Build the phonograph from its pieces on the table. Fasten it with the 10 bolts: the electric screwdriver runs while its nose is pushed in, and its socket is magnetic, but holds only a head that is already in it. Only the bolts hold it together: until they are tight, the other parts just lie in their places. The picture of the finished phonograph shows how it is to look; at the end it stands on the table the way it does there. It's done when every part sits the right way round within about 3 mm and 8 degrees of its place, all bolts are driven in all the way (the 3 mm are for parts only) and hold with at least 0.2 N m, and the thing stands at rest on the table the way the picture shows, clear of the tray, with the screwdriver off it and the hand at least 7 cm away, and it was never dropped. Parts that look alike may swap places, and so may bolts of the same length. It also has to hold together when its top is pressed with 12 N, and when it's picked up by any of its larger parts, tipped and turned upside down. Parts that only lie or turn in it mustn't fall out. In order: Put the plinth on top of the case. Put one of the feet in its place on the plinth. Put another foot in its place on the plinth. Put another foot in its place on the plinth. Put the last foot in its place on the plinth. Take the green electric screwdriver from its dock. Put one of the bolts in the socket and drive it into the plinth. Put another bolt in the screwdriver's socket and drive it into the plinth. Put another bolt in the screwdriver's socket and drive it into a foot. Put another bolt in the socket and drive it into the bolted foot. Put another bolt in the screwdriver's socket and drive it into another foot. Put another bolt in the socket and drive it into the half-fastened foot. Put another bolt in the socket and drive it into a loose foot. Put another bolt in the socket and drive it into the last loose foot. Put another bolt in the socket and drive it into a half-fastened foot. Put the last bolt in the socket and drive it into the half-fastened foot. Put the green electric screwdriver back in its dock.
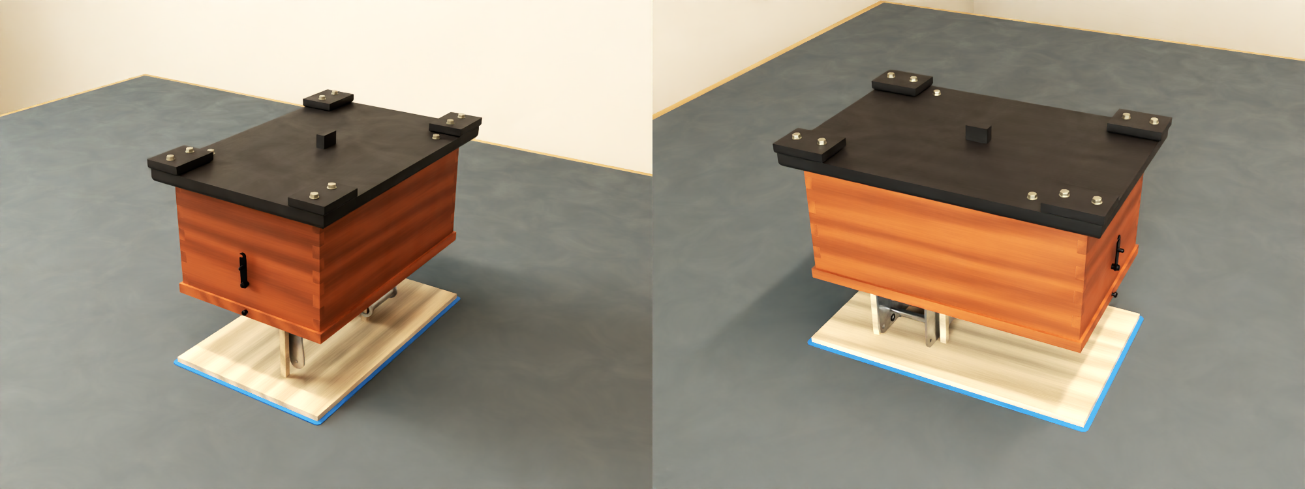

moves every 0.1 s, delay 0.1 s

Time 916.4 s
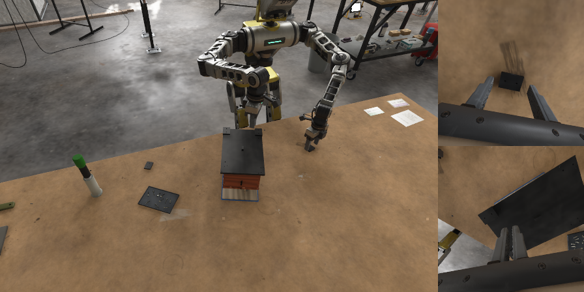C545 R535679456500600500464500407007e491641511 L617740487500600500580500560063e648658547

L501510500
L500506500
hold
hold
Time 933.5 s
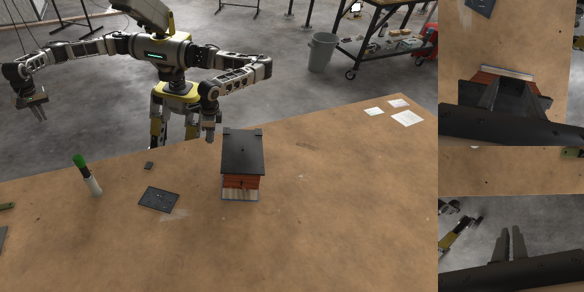C545 R320679467500600500414500449007e318641537 L494684441500600501506500600042e544635494

L521505461499500500500
L522506460
L521507461
L517514469
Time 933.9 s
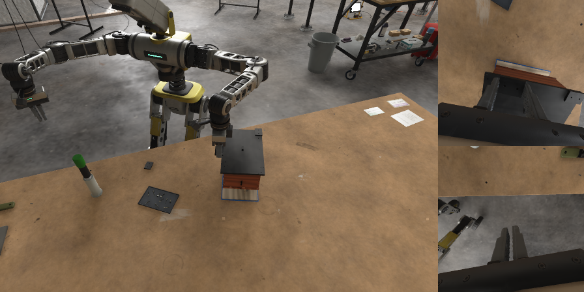C545 R320679467500600500414500449007e318641537 L503686424500600501506500600042e539634488

L511520478
L506520489
L502515497e499501499
L501508500
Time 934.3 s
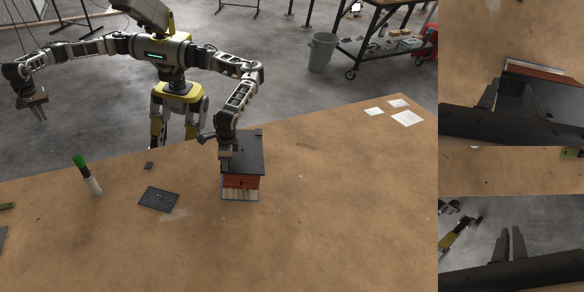C545 R320679467500600500414500449007e318641537 L507694417500600500506500600042e534636483

L500502500
hold
hold
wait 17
L499502499498500500500
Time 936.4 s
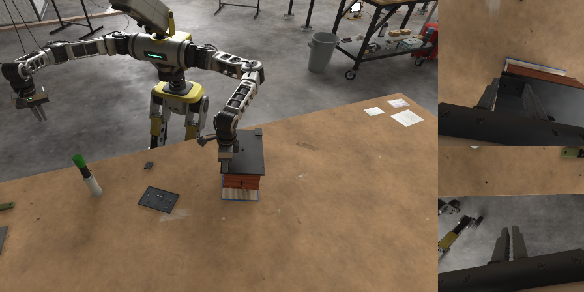C545 R320679467500600500414500449007e318641537 L507695417500600500506500600042e534636484

L498505498496500500500
L499506499496500500500
L500505500
L499504500
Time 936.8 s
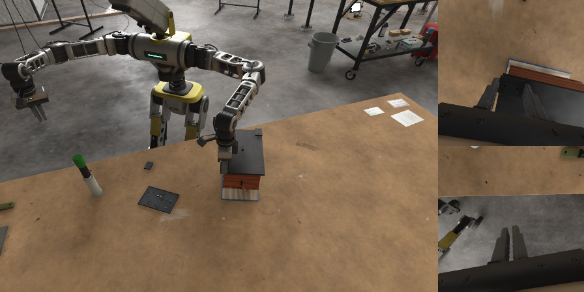C545 R320679467500600500414500449007e318641537 L507697416500600495506505600042e536636485

L500504500
L500503500
hold
hold
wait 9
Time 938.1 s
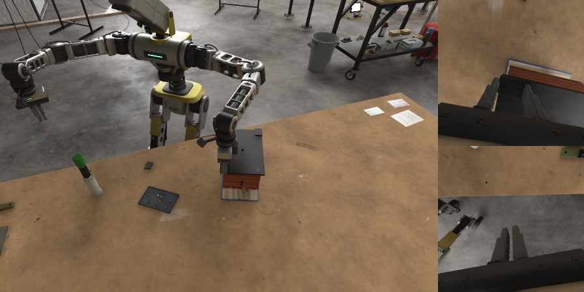C545 R320679467500600500414500449007e318641537 L507698416500600495506505600042e536637485

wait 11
L500502500
L500500500
L499498500
L499495500
L500495500
L500497500
hold
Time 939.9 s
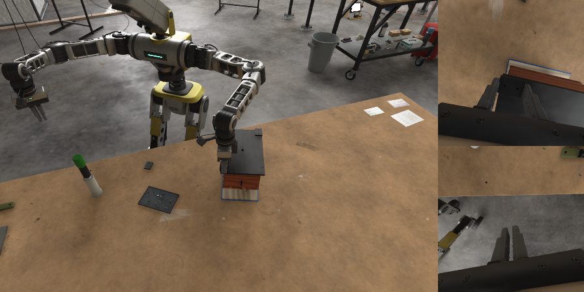C545 R320679467500600500414500449007e318641537 L506696416500600495506505600042e536636485

hold
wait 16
L501502500
L501504500
L501505500
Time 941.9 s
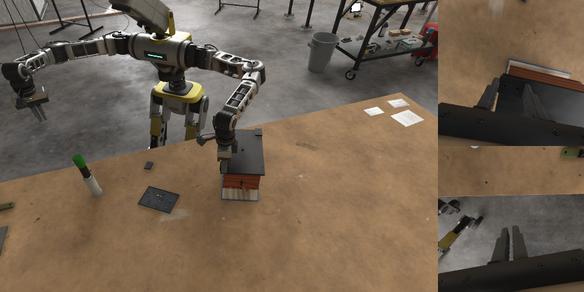C545 R320679467500600500414500449007e318641537 L506696416500600495506505600042e536636485

L501505500
L500504500
L500504500
hold
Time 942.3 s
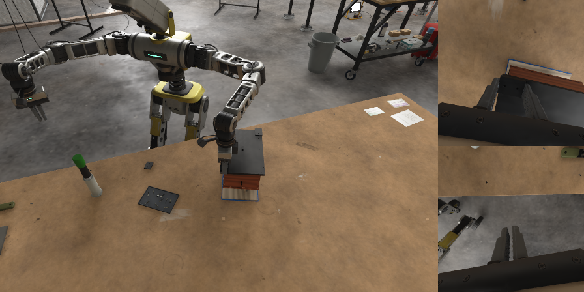C545 R320679467500600500414500449007e318641537 L507698416500600495506505600042e536637485

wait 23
L500502500
L500500500
L500498500
L500496499
L500496499
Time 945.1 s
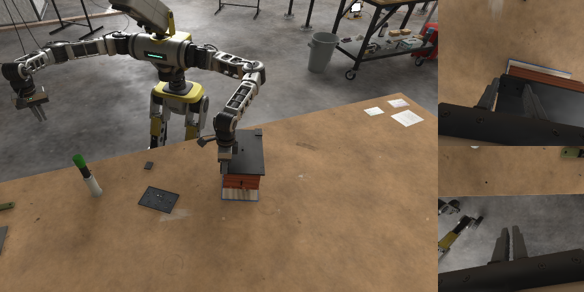C545 R320679467500600500414500449007e318641537 L507697416500600495506505600042e536637485

L500498500
hold
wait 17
L500501500
L500503500
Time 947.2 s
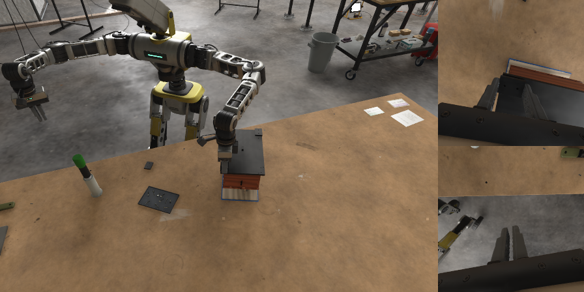C545 R320679467500600500414500449007e318641537 L507696416500600495506505600042e536636485

L500504500
L500503500
L500503500
L500503500
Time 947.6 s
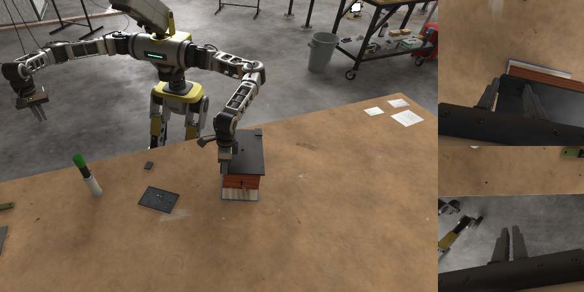C545 R320679467500600500414500449007e318641537 L507698416500600495506505600042e536637485

hold
L500504500
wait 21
L500503500
L499501500
L499498500
L500495500
L501494500
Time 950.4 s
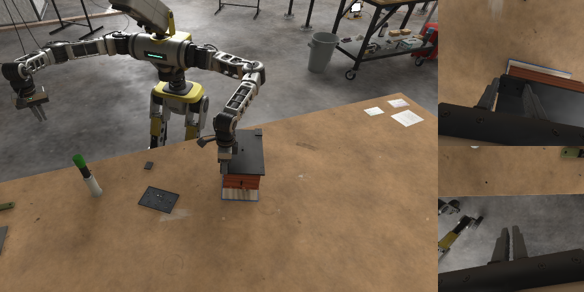C545 R320679467500600500414500449007e318641537 L507697416500600495506505600042e536637485

hold
hold
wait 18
L500501500
L500503500
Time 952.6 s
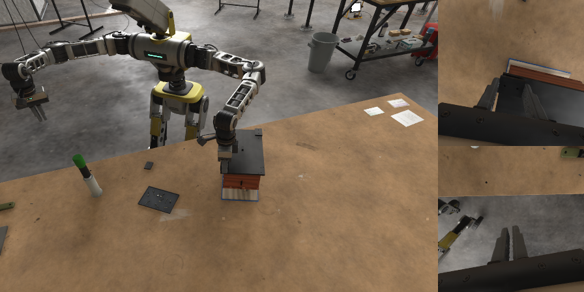C545 R320679467500600500414500449007e318641537 L507696416500600495506505600042e536636485

L500505500
L500504500
L500503499
L500503499
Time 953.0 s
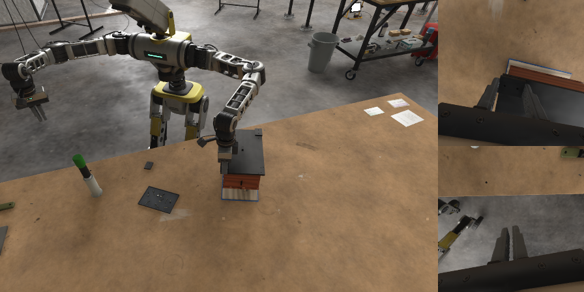C545 R320679467500600500414500449007e318641537 L507698416500600495506505600042e536637485

L500503500
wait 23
L500502499
L500499499
L500497499
L500495500
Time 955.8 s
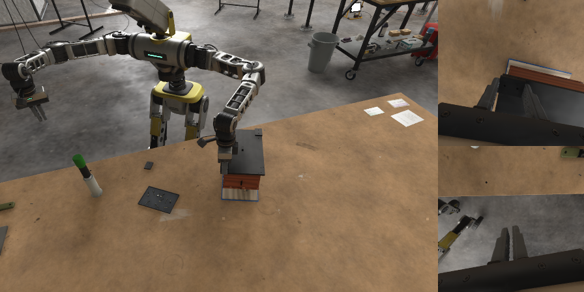C545 R320679467500600500414500449007e318641537 L507698416500600495506505600042e536637484

hold
hold
hold
hold
hold
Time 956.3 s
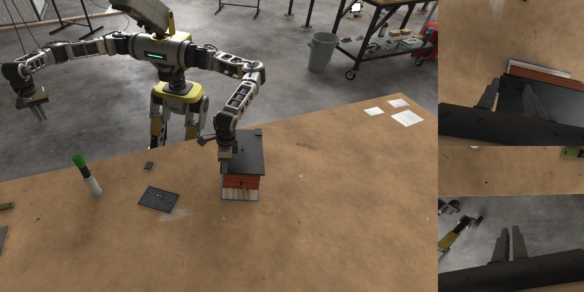C545 R320679467500600500414500449007e318641537 L507696416500600495506505600042e536637485

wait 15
L500501500
L500503500
L500504501
L500504501
L500503501
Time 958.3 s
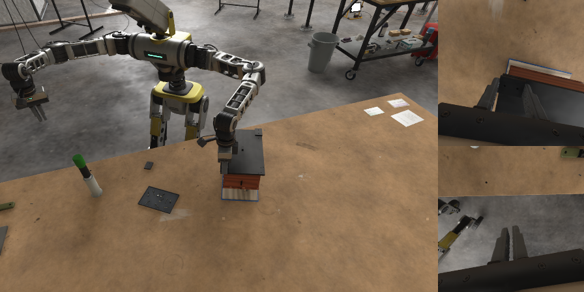C545 R320679467500600500414500449007e318641537 L507698416500600495506505600042e536637485

L500503500
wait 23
L501501500
L501498500
L501496500
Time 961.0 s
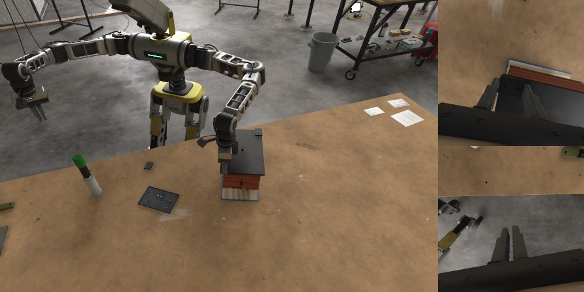C545 R320679467500600500414500449007e318641537 L507698416500600495506505600042e536637485

L500495500
L500497500
hold
hold
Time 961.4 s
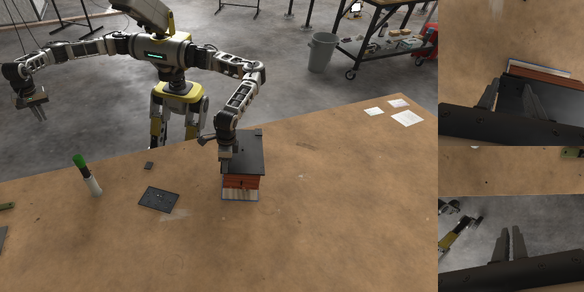C545 R320679467500600500414500449007e318641537 L507696416500600495506505600042e536637485

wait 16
L499502500
L499504500
L499504500
L500504500
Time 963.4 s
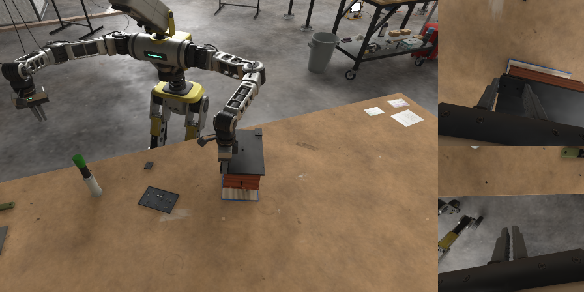C545 R320679467500600500414500449007e318641537 L507697416500600495506505600042e536637485

L500503500
L500503500
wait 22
L500502500
L500500500
L500497500
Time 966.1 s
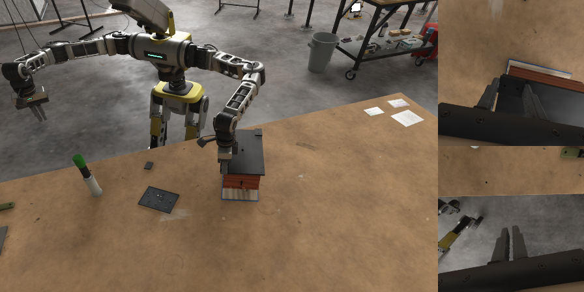C545 R320679467500600500414500449007e318641537 L507698416500600495506505600042e536637485

L500495500
L500496500
hold
hold
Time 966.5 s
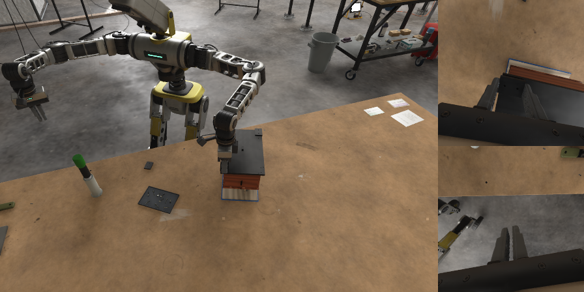C545 R320679467500600500414500449007e318641537 L507696416500600495506505600042e536637485

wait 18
L500501500
L501503500
L501504500
L500504500
L499503500
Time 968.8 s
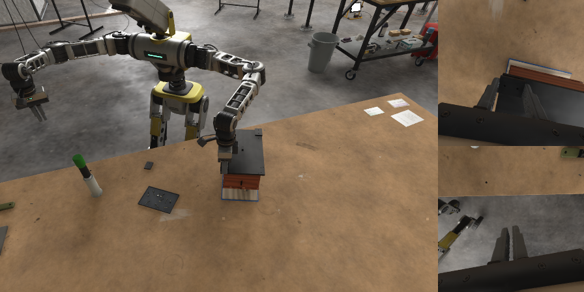C545 R320679467500600500414500449007e318641537 L507697416500600495506505600042e536637485

L499503500
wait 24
L499502500
L500500500
L500497500
L500495500
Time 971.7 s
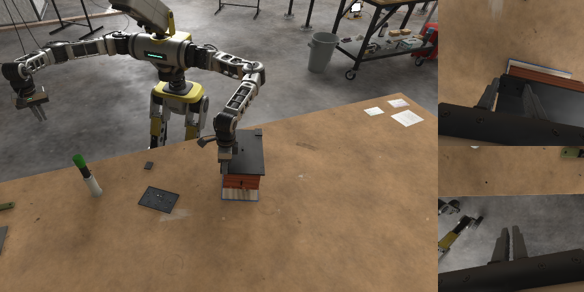C545 R320679467500600500414500449007e318641537 L507698416500600495506505600042e536637485

L501495500
hold
hold
hold
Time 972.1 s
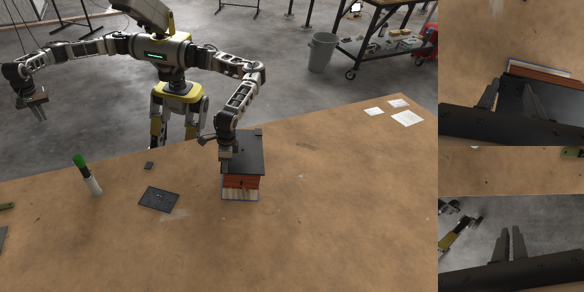C545 R320679467500600500414500449007e318641537 L507696416500600495506505600042e536637485

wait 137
L499501500501500500500
L499502500503500500500e495496496
L499502500503500500500
L498501500502500500500
hold
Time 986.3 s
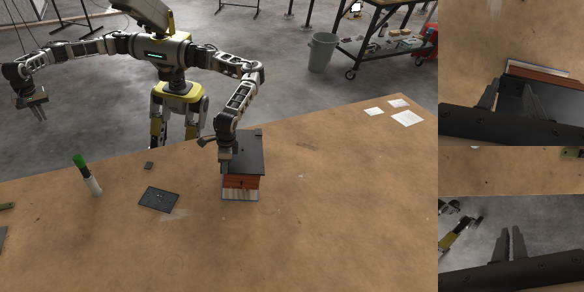C545 R320679467500600500414500449007e318640537 L507696416500600498506502600042e535636484

L500500500
hold
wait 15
L500502500
L501504500
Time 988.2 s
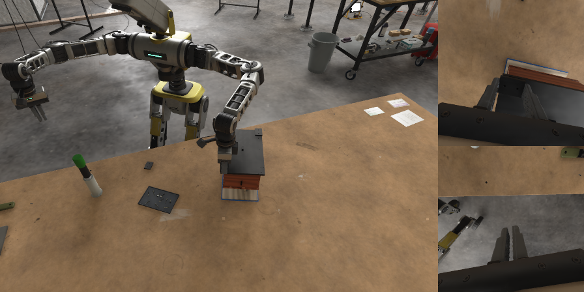C545 R320679467500600500414500449007e318640537 L507697416500600499506501600042e534636483

L501504500
L500503500
L500503500
hold
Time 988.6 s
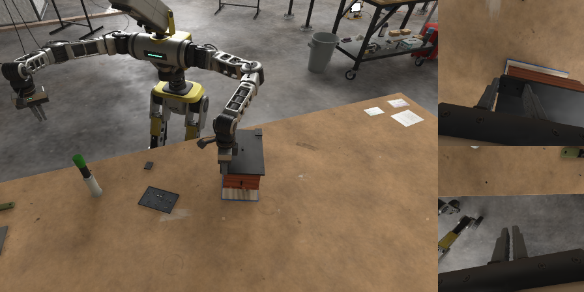C545 R320679467500600500414500449007e318640537 L507698416500600499506501600042e534636483

hold
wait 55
L500502500500500500515
L500502500500500500512
hold
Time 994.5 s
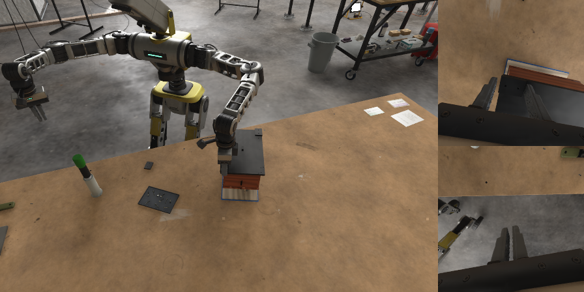C545 R320679467500600500414500449007e318640537 L507698416500600499506501600057e534636483

hold
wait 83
L500499500
L500491501
L496484503499500500509
